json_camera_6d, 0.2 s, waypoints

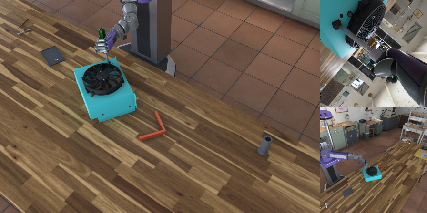R -329 -290 1637, -99 14 3, 10 85 -52, 0, tips 35 66 101, 19 32 75, 5 29 74, -9 26 68, -21 28 65. Base. Camera 1344, 0 -63 -77
{"arm": {"position": [-0.329, -0.290, 1.637], "rotation": [0.095, 0.514, 0.853, 0.101, 0.847, -0.522], "gripper": 0.000, "thumb": [0.035, 0.066, 0.101], "index": [0.019, 0.032, 0.075], "middle": [0.005, 0.029, 0.074], "ring": [-0.009, 0.026, 0.068], "little": [-0.021, 0.028, 0.065]}, "base": [0.000, 0.000, 0.000]}

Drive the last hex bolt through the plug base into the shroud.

{"arm": {"position": [-0.330, -0.288, 1.638], "rotation": [0.080, 0.525, 0.848, 0.093, 0.843, -0.530], "gripper": 0.000, "thumb": [0.033, 0.069, 0.100], "index": [0.019, 0.032, 0.073], "middle": [0.005, 0.029, 0.074], "ring": [-0.009, 0.026, 0.068], "little": [-0.018, 0.028, 0.056]}, "base": [0.000, 0.000, 0.000]}
